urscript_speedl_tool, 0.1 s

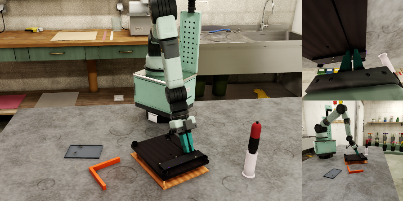R 148 638 975, 22 89 -40, 87 1 49, 11. Camera 712, 0 40 92, 100 0 0

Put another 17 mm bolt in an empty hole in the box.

speedl(in_tool([0.000, 0.000, 0.000, 0.00, 0.00, 0.00]), a=5)
rq_move(225)
